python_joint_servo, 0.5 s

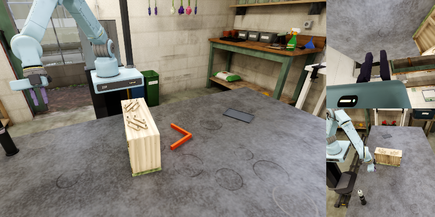R joints 30 37 -7 100 27 37 -77, 562 -290 248, 37 4 -93, -6 100 2, 18. Torso joints 587. Base. Camera 1273 -111 521, -81 34 -48, 40 92 -2
arm.servo_j([0.518, 0.654, -0.125, 1.743, 0.480, 0.641, -1.352])
arm.gripper.move(0.018)
torso.move(0.587)
base.move(0.000, 0.000, 0.000)

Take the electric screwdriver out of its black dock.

arm.servo_j([0.329, 0.716, -0.445, 1.647, 0.400, 0.766, -0.848])
arm.gripper.move(0.068)
